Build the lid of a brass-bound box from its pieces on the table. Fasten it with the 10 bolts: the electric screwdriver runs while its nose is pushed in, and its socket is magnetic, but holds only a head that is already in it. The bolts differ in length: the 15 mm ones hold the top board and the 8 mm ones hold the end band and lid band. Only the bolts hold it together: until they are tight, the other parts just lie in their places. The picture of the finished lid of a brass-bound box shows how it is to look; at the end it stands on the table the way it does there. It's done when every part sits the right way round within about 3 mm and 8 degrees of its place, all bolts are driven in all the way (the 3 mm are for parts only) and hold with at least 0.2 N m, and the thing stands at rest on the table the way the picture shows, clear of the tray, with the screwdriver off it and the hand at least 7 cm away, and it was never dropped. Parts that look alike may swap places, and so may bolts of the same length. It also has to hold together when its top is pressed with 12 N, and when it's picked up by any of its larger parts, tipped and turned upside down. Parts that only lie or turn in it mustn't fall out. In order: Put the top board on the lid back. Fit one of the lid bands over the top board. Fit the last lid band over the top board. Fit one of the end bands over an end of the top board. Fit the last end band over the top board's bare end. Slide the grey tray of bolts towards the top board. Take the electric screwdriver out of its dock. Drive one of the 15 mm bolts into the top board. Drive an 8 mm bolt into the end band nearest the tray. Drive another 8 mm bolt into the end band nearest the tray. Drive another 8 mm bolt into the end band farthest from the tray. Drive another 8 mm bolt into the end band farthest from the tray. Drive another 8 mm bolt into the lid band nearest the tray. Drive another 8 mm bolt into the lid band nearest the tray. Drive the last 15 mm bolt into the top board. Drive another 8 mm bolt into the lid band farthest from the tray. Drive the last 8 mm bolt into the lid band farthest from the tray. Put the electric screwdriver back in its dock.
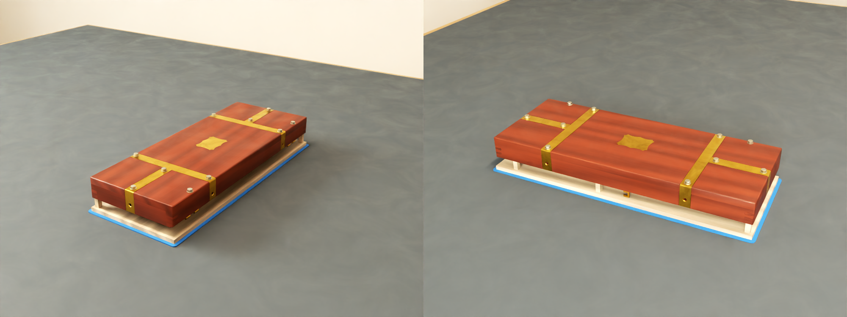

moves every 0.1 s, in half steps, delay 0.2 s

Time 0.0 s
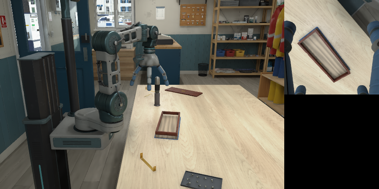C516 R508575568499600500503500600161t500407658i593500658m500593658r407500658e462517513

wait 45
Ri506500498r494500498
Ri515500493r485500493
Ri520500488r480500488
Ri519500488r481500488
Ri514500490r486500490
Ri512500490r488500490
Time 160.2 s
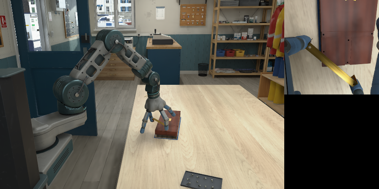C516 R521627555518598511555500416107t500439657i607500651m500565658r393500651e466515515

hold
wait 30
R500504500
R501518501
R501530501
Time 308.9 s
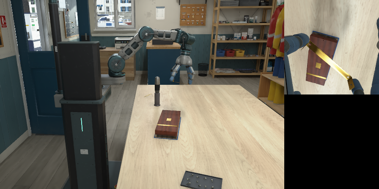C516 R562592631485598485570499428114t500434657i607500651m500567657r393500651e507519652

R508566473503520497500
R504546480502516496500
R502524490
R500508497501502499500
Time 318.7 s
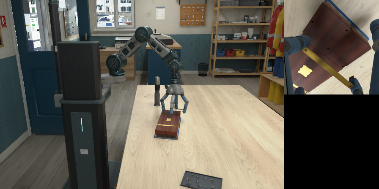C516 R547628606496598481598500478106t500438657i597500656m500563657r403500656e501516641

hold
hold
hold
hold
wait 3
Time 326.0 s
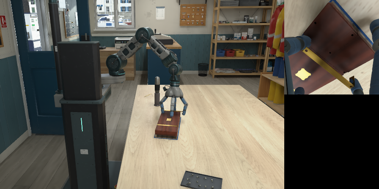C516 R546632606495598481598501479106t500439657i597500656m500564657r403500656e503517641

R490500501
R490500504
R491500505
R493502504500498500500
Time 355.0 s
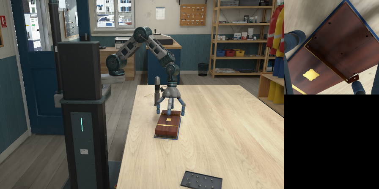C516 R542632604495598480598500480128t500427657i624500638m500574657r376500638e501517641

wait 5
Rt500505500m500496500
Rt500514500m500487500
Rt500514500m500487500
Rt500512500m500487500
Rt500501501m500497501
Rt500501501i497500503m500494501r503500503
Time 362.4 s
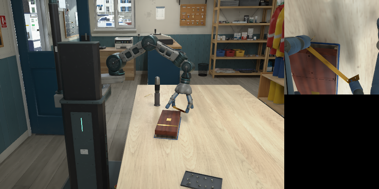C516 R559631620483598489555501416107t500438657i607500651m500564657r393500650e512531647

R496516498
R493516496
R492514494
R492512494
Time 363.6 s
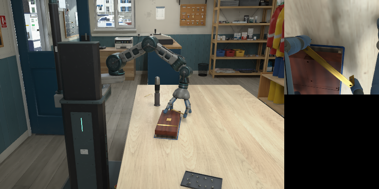C516 R555637618483598489555500416107t500438657i607500651m500564657r393500650e512532645

hold
hold
hold
hold
hold
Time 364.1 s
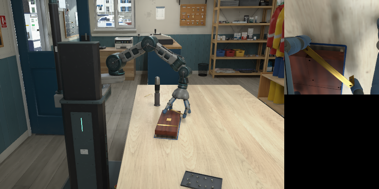C516 R555637617483598489555500416107t500438657i607500651m500565657r393500650e512531645

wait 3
R500492500t500509500i499500501m500486500r501500501
R501480501t500512499i496500503m500481499r504500503
R503466503500498500500i494500504r506500504
R503456503500494500500t500512499
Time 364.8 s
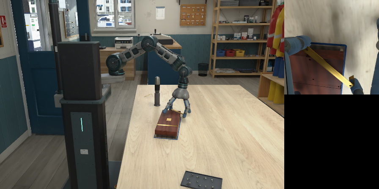C516 R555635617483598489555500416106t500439657i606500652m500564657r394500651e511530645

R496464493500480500500i498500501
R488480481500462500500i499500500
R481494474499450501500
R478498471499448501500i498500501
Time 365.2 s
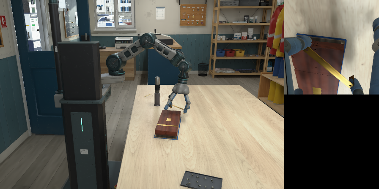C516 R554628616485598487567500426106t500440657i602500654m500564657r399500655e508525646

R476500471500448500500i496500502
R476498471500446500500
R477498472500448500500
R481500474500454500500
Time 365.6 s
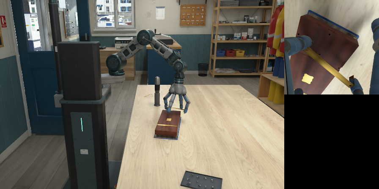C516 R549628609491598482590500457106t500439657i598500656m500564657r399500655e504520644

R486500483500470500500
R495500494
hold
R500500500
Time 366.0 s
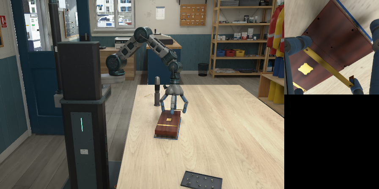C516 R547628606496598481598500479106t500439657i598500656m500564657r399500655e501517642

hold
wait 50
R499500501
R493506504
R488510505500498500500
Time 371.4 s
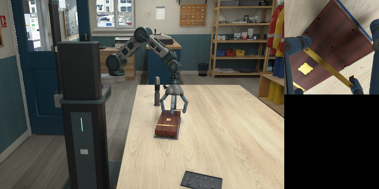C516 R547628606496598481598500479106t500439657i598500656m500564657r399500655e501517642

R487510504
R491508503
R496506501
R500504500
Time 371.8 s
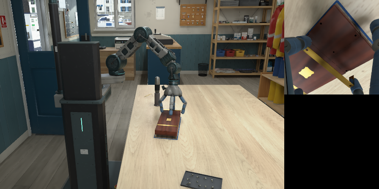C516 R544630607496598481598500480106t500439657i598500656m500564657r399500655e501517643

R500502500
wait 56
R500500500
R500502500
R500504500500502500500
R497504500
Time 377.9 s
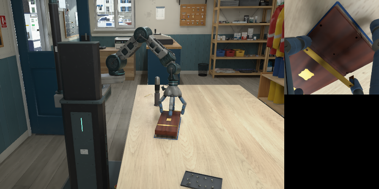C516 R544631607496598481598500480106t500439657i598500656m500564657r399500655e501517643

R496504501
R494504500
R494502500
R494500500
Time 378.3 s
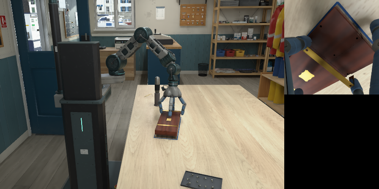C516 R544632607496598481598500479106t500440657i598500656m500564658r399500655e501517643

R494500503
R494500503
R496500501500498500500
R496500501
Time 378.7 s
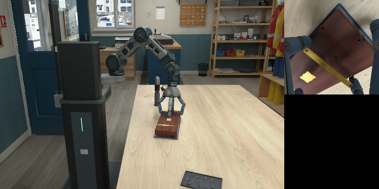C516 R543632607496598481598500479106t500440657i598500656m500564658r399500655e501517643

R496502501
hold
R497502500
R497500500500502500500
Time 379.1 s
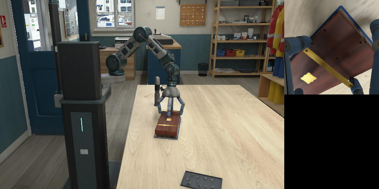C516 R542632607496598481598500480106t500440657i598500656m500565658r399500655e500517643

R497500500
hold
R500502500
hold
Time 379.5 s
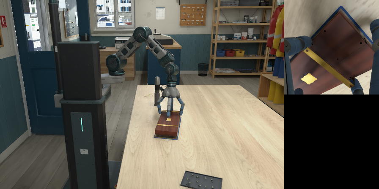C516 R542632607496598481598500479106t500440657i598500656m500565658r399500655e500517643

R503502500
hold
hold
hold
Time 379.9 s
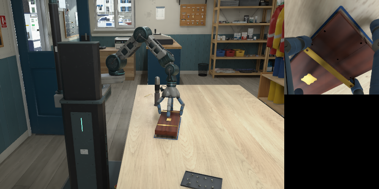C516 R542633607496598481598500479106t500440657i598500656m500565657r399500655e500517643

hold
hold
hold
hold
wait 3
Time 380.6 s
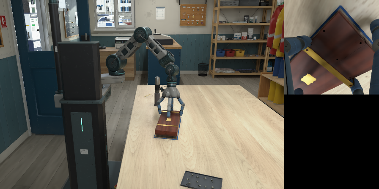C516 R542633607496598481598500479106t500440657i598500656m500564657r399500655e501517643

hold
hold
hold
hold
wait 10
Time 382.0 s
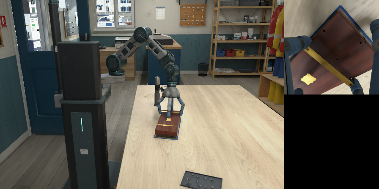C516 R542633607496598481598500479106t500440657i598500656m500564657r399500655e501517643

hold
hold
hold
hold
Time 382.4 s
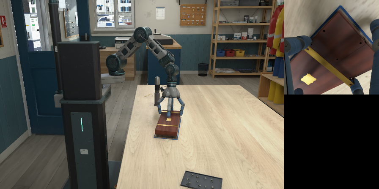C516 R542633607496598481598500479106t500440657i598500656m500565657r399500655e501517643

hold
hold
hold
hold
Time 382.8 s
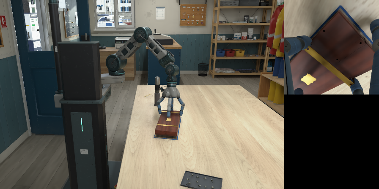C516 R542633607496598481598500479106t500439657i598500656m500565657r399500655e501517643

hold
hold
hold
hold
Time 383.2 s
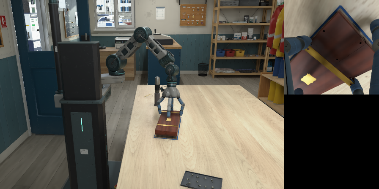C516 R542633607496598481598500479106t500440657i598500656m500565657r399500655e501517643

hold
hold
hold
hold
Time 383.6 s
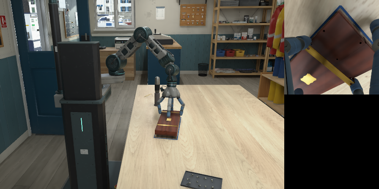C516 R542633607496598481598500479106t500439657i598500656m500565657r399500655e501517643

hold
hold
hold
hold
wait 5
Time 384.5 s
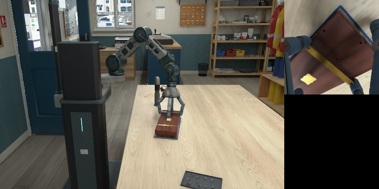C516 R542633607496598481598500479106t500440657i598500656m500564657r399500655e501517643

hold
hold
hold
hold
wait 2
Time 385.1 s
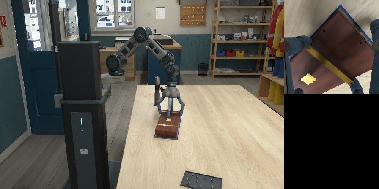C516 R542633607496598481598500479106t500440657i598500656m500564657r399500655e501517643

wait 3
Rt500508500i499500500m500486500r501500500
R500502500
R500504500
R500506500r503500501
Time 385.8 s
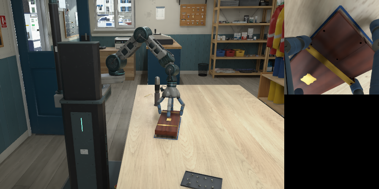C516 R542633607496598481598500479107t500439657i597500656m500565658r400500655e501517643

R500506500
R500506500i501500500
R500506500
R500508500
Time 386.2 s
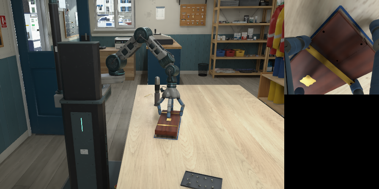C516 R542634607496598481598500479107t500439657i597500656m500565658r403500656e501518642

R500510500
R500508500
R500506500
hold
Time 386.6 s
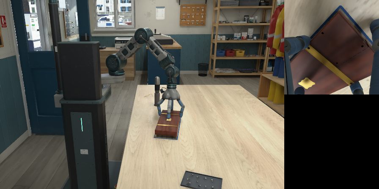C516 R542636607496598481598500479107t500439657i598500656m500565658r403500656e502519642

Rm500486499
R501506501
R500500500
hold
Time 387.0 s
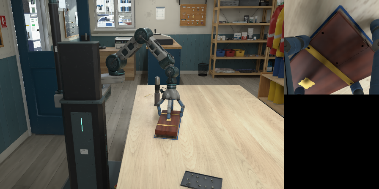C516 R542635607496598481598500479107t500439657i598500656m500564657r403500656e502519642

hold
hold
hold
hold
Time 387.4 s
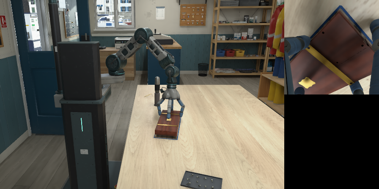C516 R542635607496598481598500479107t500439657i598500656m500565657r403500656e502518642

hold
hold
hold
hold
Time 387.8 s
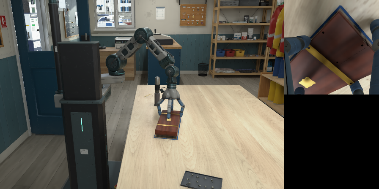C516 R542635607496598481598500479107t500439657i598500656m500565657r403500656e502518642

hold
hold
hold
Rt500505500m500492500
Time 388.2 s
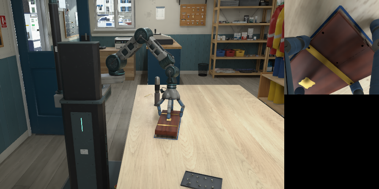C516 R542636607496598481598500479106t500439657i598500656m500564657r403500656e502519642

Rt500501500m500499500
Rt500496500i505500498m500503500r495500498
R501504501t500490500i512500493m500508500r488500494
Rt500489500i518500489m500508500r485500491
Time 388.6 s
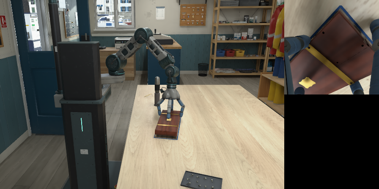C516 R542636607496598481598500479110t500438657i599500656m500566657r402500655e502519642

Rt500494500i517500488m500504500r483500488
Rt500499500i513500491m500500501r486500490
Ri509500493r490500493
Ri506500495m500499500r494500495
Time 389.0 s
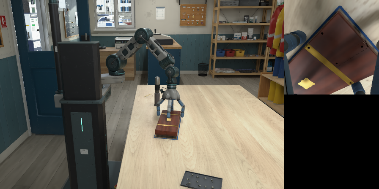C516 R542636607496598481598500479126t500428657i618500643m500573657r383500644e502519642

Rr497500497
Rr498500498
Ri501500499
hold
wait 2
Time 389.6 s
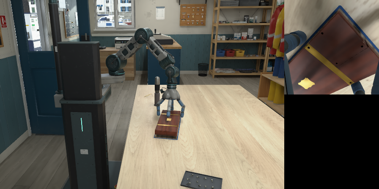C516 R542636607496598481598500479124t500428657i624500638m500571657r376500639e502519642

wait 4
R500492500
R497478500
R499466499506500500500
R500460497516500496500
R502460493524500494500
R502462493529500493500
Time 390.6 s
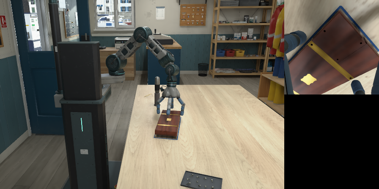C516 R542630607496599484598500479124t500428657i624500638m500571657r376500639e498515641

R503470494523500495500
hold
R500496500504500499500
hold
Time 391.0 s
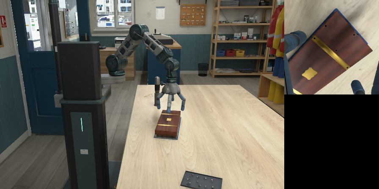C516 R542623606500600500598500479124t500428657i624500638m500571657r376500639e494513635

hold
hold
hold
hold
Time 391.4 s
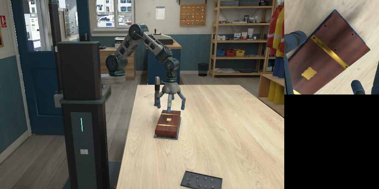C516 R542623607501600501598500479124t500428657i624500638m500571657r376500639e494513635

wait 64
Rt500505500m500495500
R500484500t500512500m500487500
R499464499t500512500m500487500
R497440497t500512500m500488500
R497420497t500512500m500488500
R497406497t500512500m500488500
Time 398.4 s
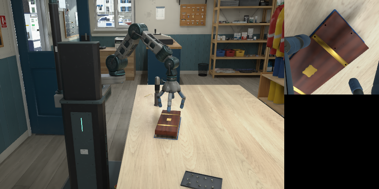C516 R542618606501600501598499479101t500440657i624500638m500560657r376500639e491510636

R497402497t500512500m500488500
R500404500t500512500m500488500
R501406504t500512500m500488500
R499418520501498501500t500512500m500488500
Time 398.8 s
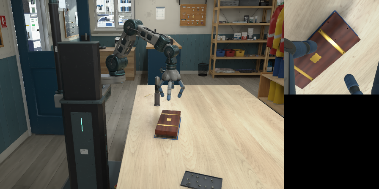C516 R542598606501600500598499479072t500455658i624500638m500546657r376500639e484504640

R496434537501496501500t500512500m500488500
R488462560500494503500t500512500m500488500
R482484580499494501500t500512500m500488500
R481496594500492500500m500488500
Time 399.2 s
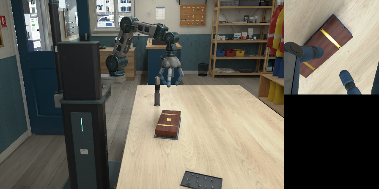C516 R541583611501600501598499481042t500471658i624500638m500532658r376500639e478501646

R482498601501492501500t500506500m500495500
R481500600501492501500t500504500m500495500
R479500598501492501500t500503498m500496498
R478500597500490500500t500509496i498500502m500486494r502500502
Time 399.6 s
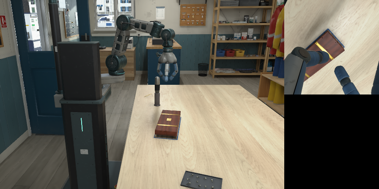C516 R537582631500600500599500486020t500482658i624500638m500520658r376500639e471498658

R479500598500490500500t500513493i494500505m500480489r506500505
R481500600501492501500t500512493i493500506m500481489r507500506
R481498597501492501500t500493504i502500498m500508505r497500498
R478498594501492501500
